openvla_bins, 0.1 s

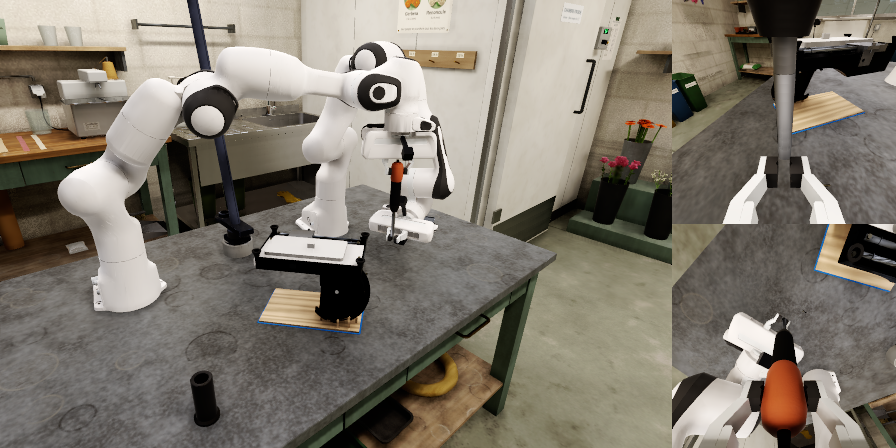R 169 -149 1100, -1 92 38, -100 2 -8, 34. L 172 42 1196, -48 48 -73, -87 -20 44, 10. Camera 649, 2 -91 -41

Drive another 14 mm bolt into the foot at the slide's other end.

128 126 127 128 128 128 0 129 127 130 128 128 128 32
